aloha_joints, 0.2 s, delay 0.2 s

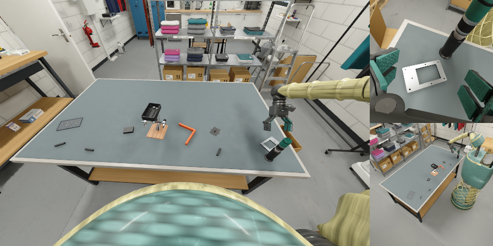R joints 120 50 28 87 -53 -100 14, 618 -520 110, -71 -2 -71, -3 100 0, 109. Torso joints 594. Base. Head 3 48. Camera 129 3 682, 67 4 -74, 6 -100 0
[2.099, 0.878, 0.495, 1.519, -0.927, -1.744, 0.241, 0.97, 0.594, 0.000, 0.000, 0.000, 0.056, 0.833]

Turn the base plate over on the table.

[2.092, 0.972, 0.474, 1.456, -0.735, -1.670, 0.490, 0.97, 0.594, 0.000, 0.000, 0.000, 0.056, 0.833]
